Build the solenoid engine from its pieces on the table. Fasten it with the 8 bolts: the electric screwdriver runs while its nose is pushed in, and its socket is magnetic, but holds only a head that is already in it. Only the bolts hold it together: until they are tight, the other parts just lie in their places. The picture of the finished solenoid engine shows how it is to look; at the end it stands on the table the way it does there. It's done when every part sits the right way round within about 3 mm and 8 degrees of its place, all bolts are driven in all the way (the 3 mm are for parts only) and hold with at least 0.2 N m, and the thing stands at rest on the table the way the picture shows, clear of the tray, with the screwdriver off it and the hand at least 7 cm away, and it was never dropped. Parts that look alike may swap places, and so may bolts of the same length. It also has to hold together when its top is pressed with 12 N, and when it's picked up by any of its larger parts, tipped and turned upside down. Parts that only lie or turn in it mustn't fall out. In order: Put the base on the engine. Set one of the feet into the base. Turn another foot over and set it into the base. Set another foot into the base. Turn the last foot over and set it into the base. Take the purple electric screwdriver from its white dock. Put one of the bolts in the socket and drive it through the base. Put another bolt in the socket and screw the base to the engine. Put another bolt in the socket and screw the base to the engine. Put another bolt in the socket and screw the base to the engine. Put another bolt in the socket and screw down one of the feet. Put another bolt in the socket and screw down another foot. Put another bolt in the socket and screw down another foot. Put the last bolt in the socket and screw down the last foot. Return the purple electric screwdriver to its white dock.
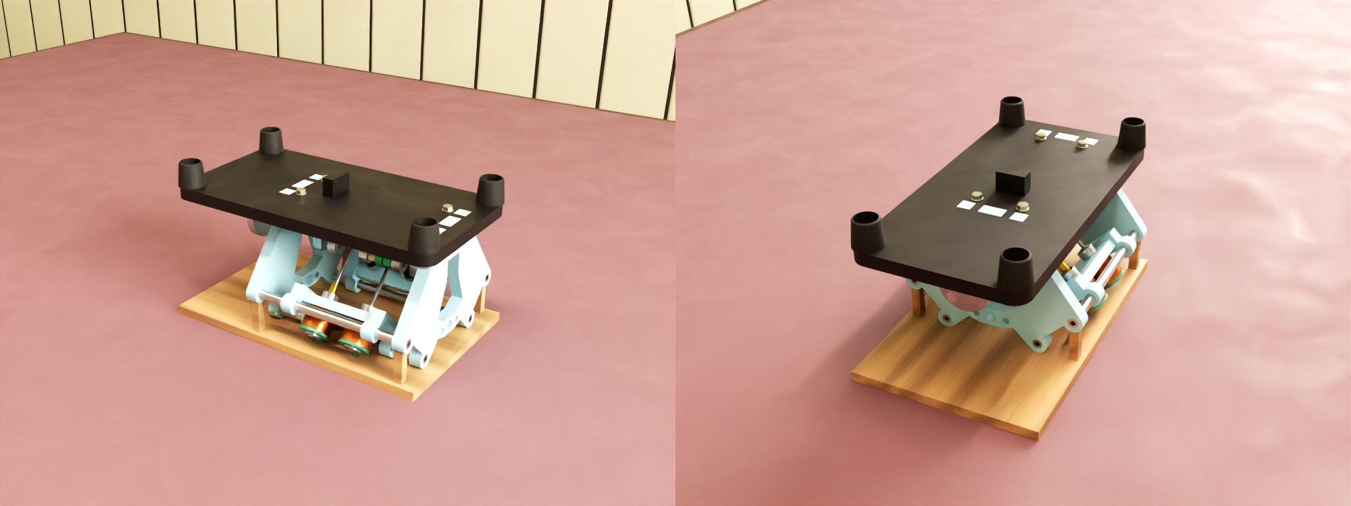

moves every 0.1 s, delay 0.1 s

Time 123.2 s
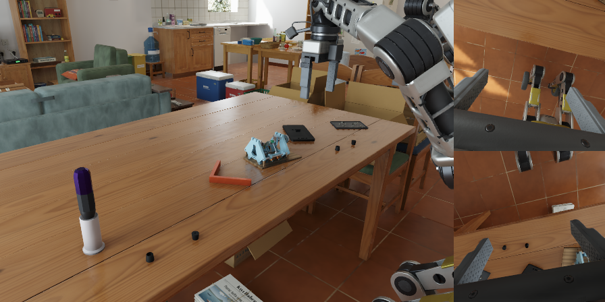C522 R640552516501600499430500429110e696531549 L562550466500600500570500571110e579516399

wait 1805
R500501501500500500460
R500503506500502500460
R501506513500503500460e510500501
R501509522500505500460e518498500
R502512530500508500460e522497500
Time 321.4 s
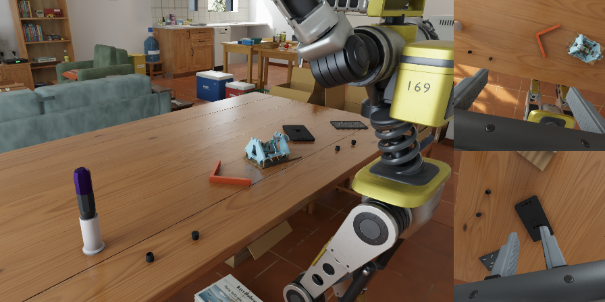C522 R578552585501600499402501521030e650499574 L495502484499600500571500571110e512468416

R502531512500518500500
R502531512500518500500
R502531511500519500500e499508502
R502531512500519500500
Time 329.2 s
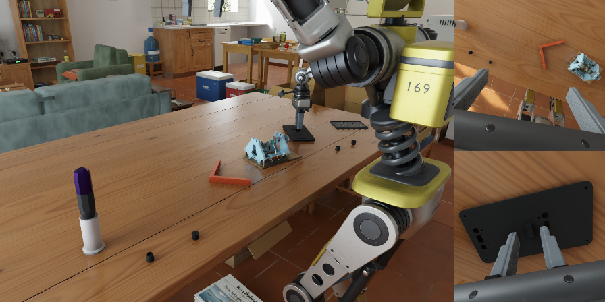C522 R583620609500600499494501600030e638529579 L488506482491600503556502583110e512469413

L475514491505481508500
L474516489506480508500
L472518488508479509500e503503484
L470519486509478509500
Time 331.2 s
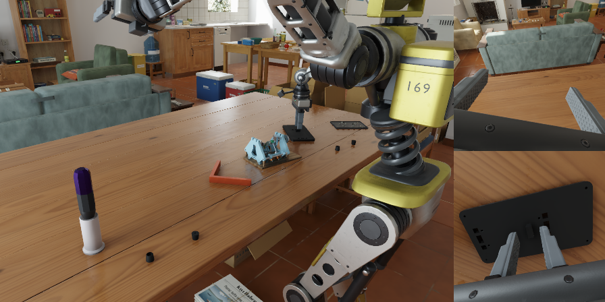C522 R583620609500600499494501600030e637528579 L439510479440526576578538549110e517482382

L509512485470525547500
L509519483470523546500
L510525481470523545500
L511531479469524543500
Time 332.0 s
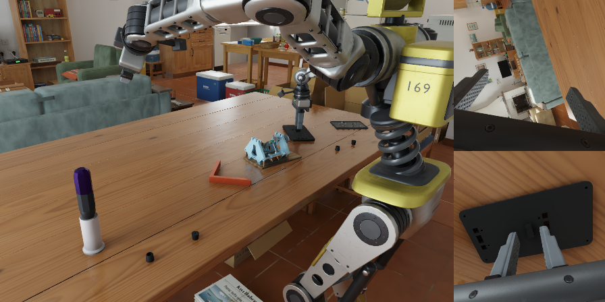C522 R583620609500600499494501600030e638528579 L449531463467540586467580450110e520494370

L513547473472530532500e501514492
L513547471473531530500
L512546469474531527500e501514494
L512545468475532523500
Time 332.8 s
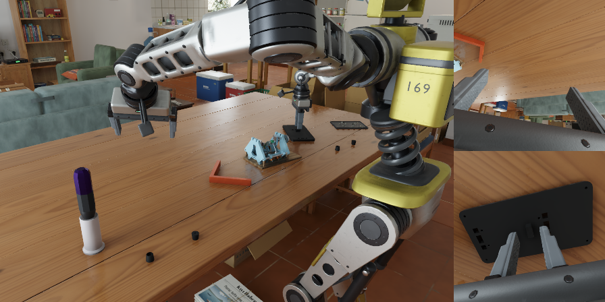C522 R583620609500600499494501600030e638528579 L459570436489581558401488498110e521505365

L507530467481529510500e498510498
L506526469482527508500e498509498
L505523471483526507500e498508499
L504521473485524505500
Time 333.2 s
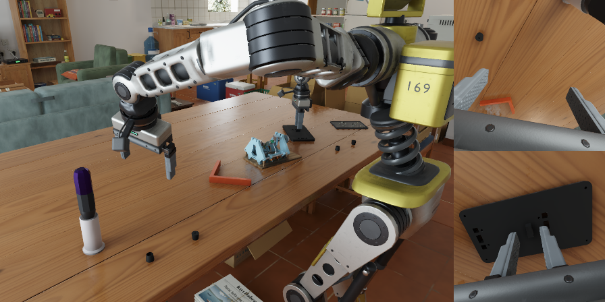C522 R583620609500600499494501600030e637528579 L462583422495593536414478546110e520509364

L503517475486522504500e499507500
L502514476487520503500
L502511479489518502500e499507499
L501509482490515501500
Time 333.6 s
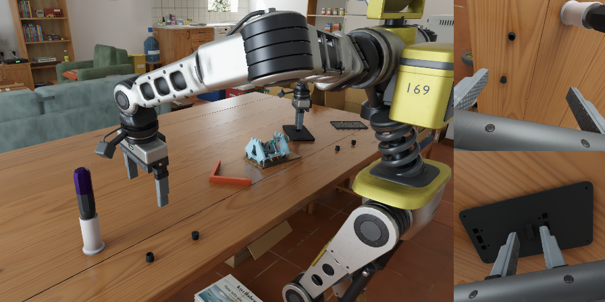C522 R583620609500600499494501600030e638529579 L463591411498599516436486576110e520512364

L500507485492512501500
L501506488493510500500e499504500
L501504491495508500500
L500503494497505500500
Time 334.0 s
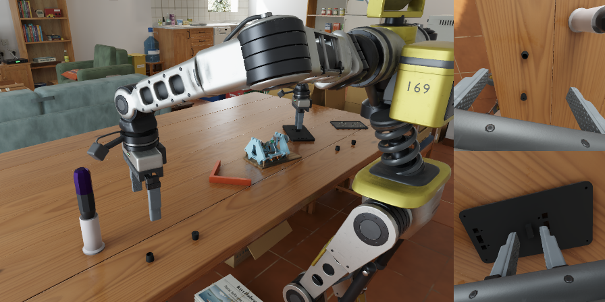C522 R583620609500600499494501600030e638529579 L463594404499600503453497588110e519514364

L500501496498502500500
hold
hold
hold
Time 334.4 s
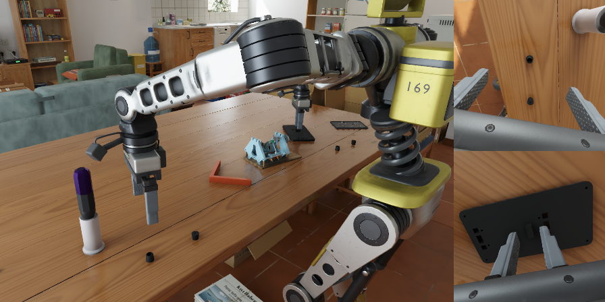C522 R583620609500600499494501600030e638529579 L463595402499600500457499590110e519514364

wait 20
R500501500 L500502500500500500460
R500503500 L500507500500501500460
R499505500 L500514500500501500460
R499508500 L500523500500500500466
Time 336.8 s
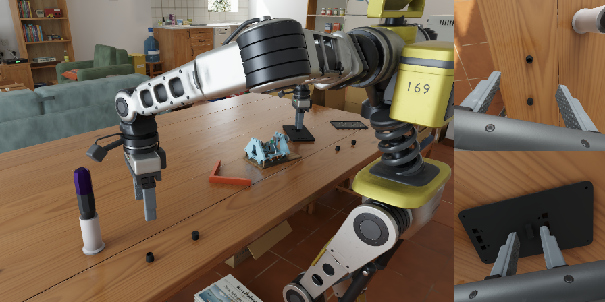C522 R583621609500600499494501600030e637529579 L463596402499600500458499591070e519514364

R500509500 L500530500
R500507500500501501500 L500534500
R500505500500501501470 L500534500
R500502500500500500500 L500533500
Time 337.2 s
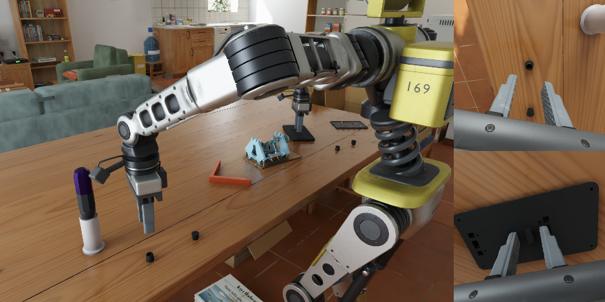C522 R583624609499600499495501600030e636531579 L463608402499600500458499591036e515517367

L500530500
L500524500
L500518500
L500513500
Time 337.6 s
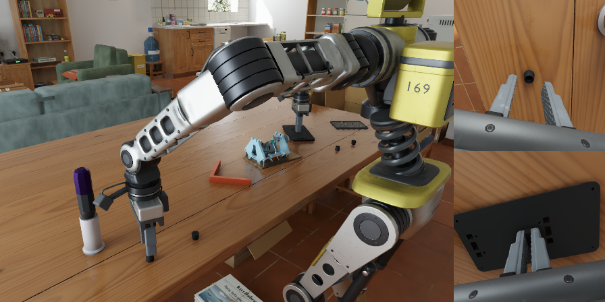C522 R583625609499600499495501600007e636531579 L463621402499600500458499591036e510521370

L500510500
L500507500
L500504500
hold
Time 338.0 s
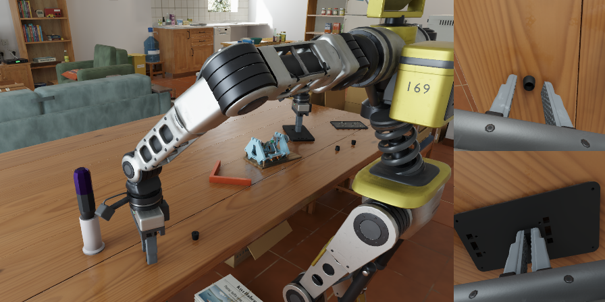C522 R583625609499600499495501600007e636531579 L463626402499600500458499591036e508523372

hold
R500500500 L500500500500500500475
hold
hold
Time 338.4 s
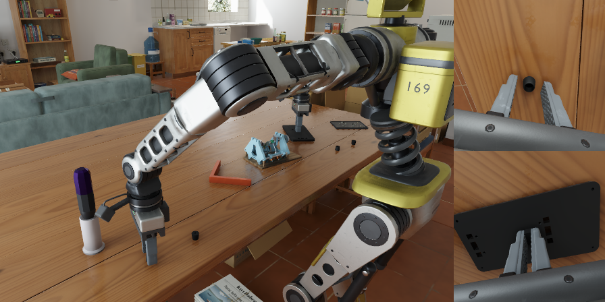C522 R583625609499600499495501600007e636531579 L463626402499600500458499591019e508524372

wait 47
R500498500
R500495500
R499489499500501500500
R498482496500502500500
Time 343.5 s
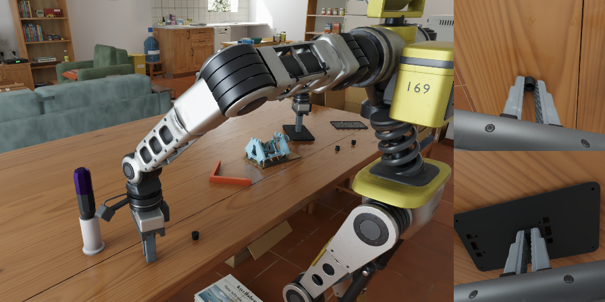C522 R583624609499600499495501600007e637531579 L463626402499600500458499591016e508524372

R495476489499505500500
R490474482499509500500
R485474473498513500500
R481475466497516500500
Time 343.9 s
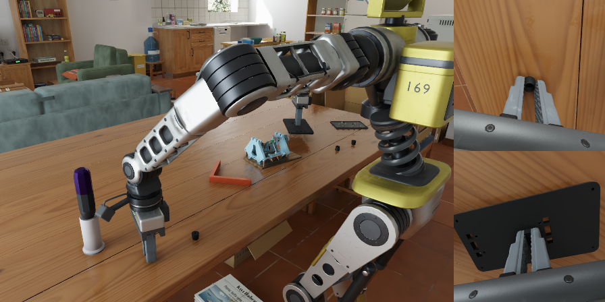C522 R581615604499600499503501600007e639525579 L463626402499600500458499591016e508524372

R478476463497517500500e493484499
R478478462497517500500
R479481461497518499500
R479482461497518499500
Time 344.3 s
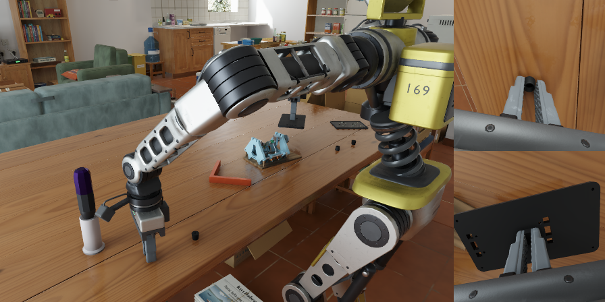C522 R572605589498600495527505596007e637519579 L463626402499600500458499591016e509524372

R479484462497518499500
R480487461497518500500
R480489461497518500500
R480491462497518499500e479491496
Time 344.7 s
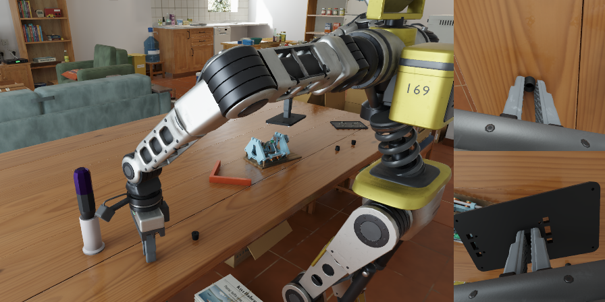C522 R563598572497600492553508585007e630515578 L463626402499600500458499591016e509524372

R480492462497518498500
R480494463497518498500
R481498466497517499500
R484502470497514499500
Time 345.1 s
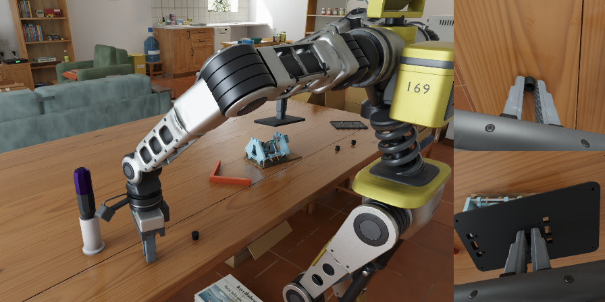C522 R554594555497599488574510567007e620512576 L463626403499600500458499591016e508524372

R488507478498510499500
R492510488499506500500
R496511494
R499509498
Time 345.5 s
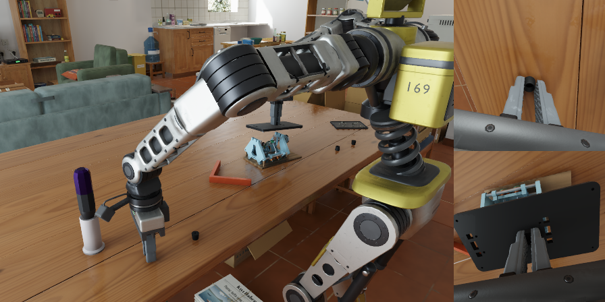C522 R548597546496599486584511554007e613514574 L463626403499600501458499591016e508524372

R500507499
hold
R500501501
hold
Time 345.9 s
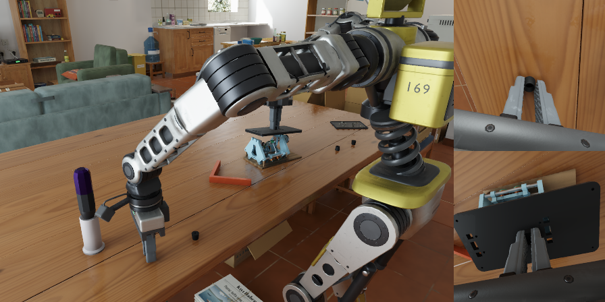C522 R548600545496599486584511554007e612515573 L463626402499600500458499591016e508524372

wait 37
R500500499
R501502499500501500500
R501504499
R500503500
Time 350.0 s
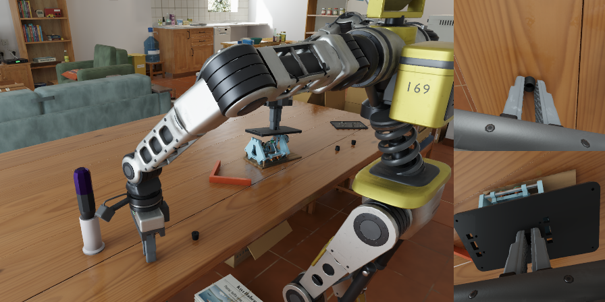C522 R548601545496599486584511553007e612516573 L463626402499600500458499591016e508524372

R500502499
R500501498
R500500497
R499500497
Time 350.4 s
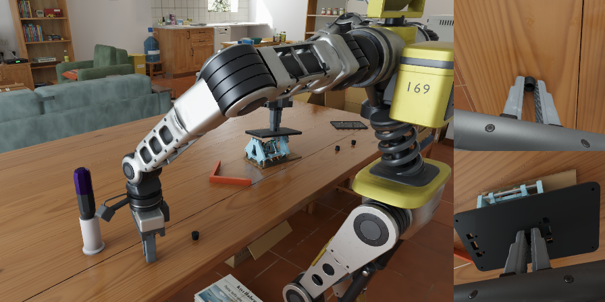C522 R548602545496599486584511553007e611516573 L463626402499600500458499591016e508524372

R499501497
R499501497499500500500
R499501497500500500500
R499502497503500500500
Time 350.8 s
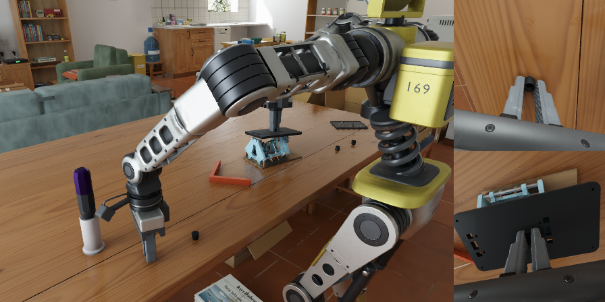C522 R548602544496599487584510553007e610516573 L463626403499600500458499591016e508524372

R499502498505500499500
R500503498507501499500e488492493
R500503499507501499500
R500503499505501499500
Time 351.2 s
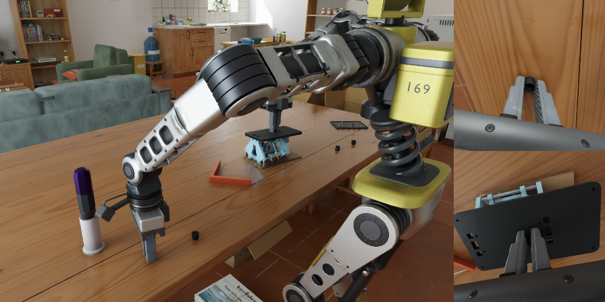C522 R548603544498600495585504553007e607513571 L463626402499600500458499591016e508524372

hold
R500502499501499500500
R500502499500498500500
R501503500500498500500
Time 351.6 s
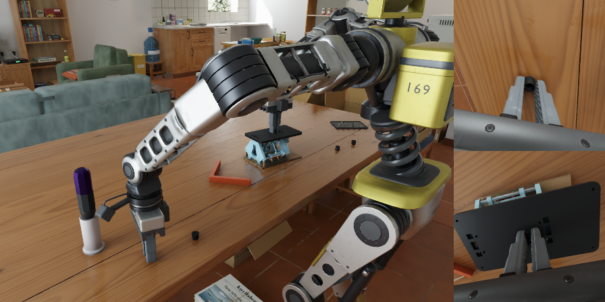C522 R548603544499600500585501553007e605512570 L463626402499600500458499591016e508524372

hold
R501503501500500500500
R500502501500501499500
hold
hold
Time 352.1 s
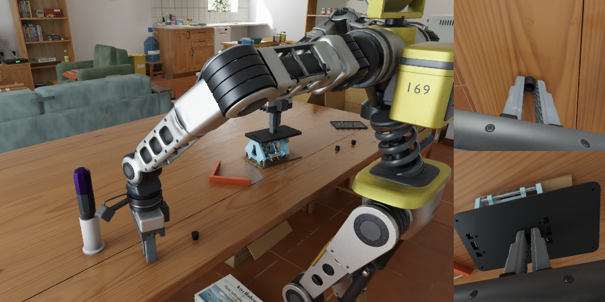C522 R548603544499600500584501554007e604512570 L463626402499600500458499591016e508524372

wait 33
R501501501
R501499501
R501497501498500501500
R500495501496500501500
R500495502493500501500
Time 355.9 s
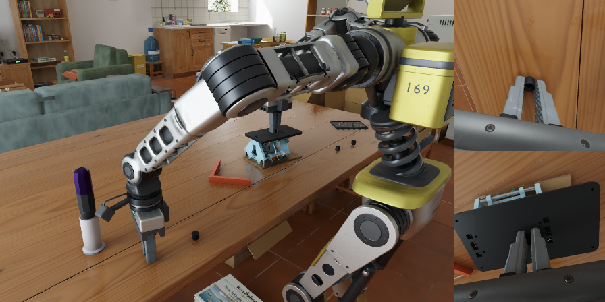C522 R548603544499600499584501554007e605512570 L463626402499600500458499591016e508524372

R500496503491500502500
R500497503492500502500
R500498501495500501500
R500500500497500501500
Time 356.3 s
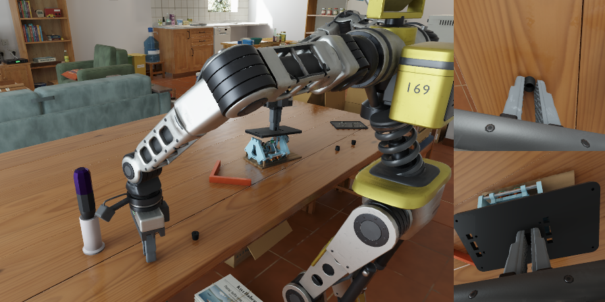C522 R548601545496599488584510554007e610514573 L463626403499600500458499591016e508524372

R500501500
R500502500500500500500
R500503499
hold
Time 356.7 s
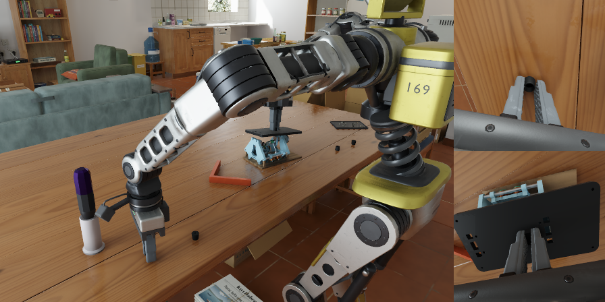C522 R548602545496599485584512553007e611516573 L463626403499600500458499591016e508524372

R499500498
hold
R500500497
R499500497
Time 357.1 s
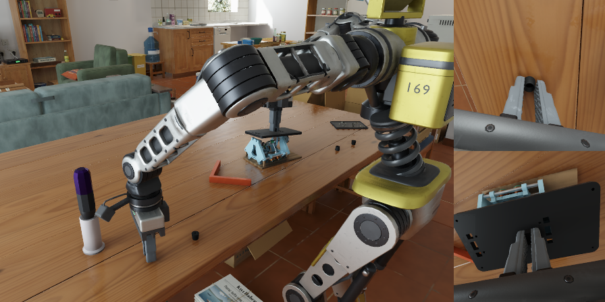C522 R548602544496599486584511553007e611516573 L463626402499600500458499591016e508524372

R499500497500500500500
R499501498502500500500
R499502498505500499500
R499503499507501499500
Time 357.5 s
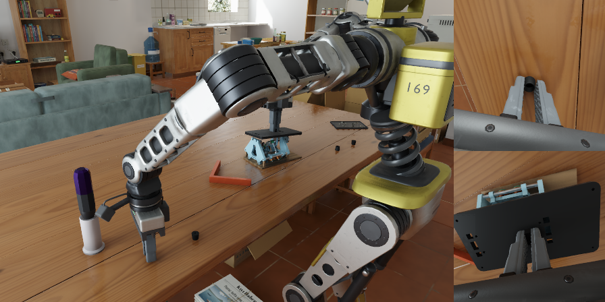C522 R548602544497599488584509554007e610515573 L463626403499600500458499591016e508524372

R499503500508501499500
R499502500506501499500
R500501500504501499500
R500501500502500499500
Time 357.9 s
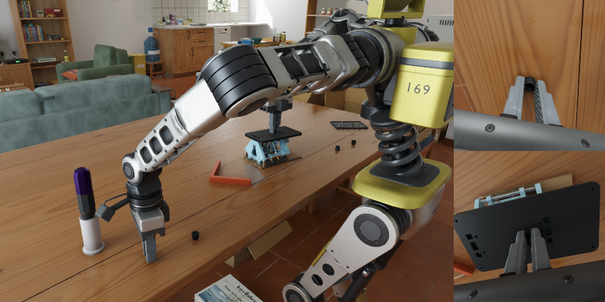C522 R548603544499600499585502553007e605513570 L463626402499600500458499591016e508524372

R500501500501499500500
R500501500500498500500
R500501500500498500500
hold
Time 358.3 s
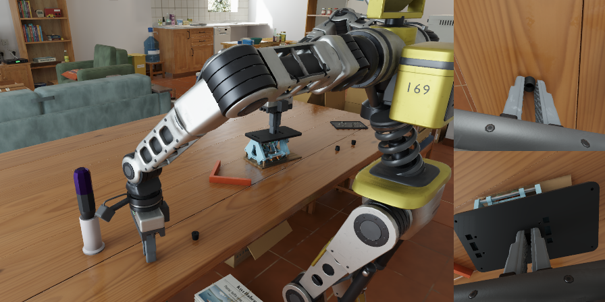C522 R548604544499600500584501554007e605513570 L463626402499600500458499591016e508524372

R500500500500501500500
hold
hold
hold
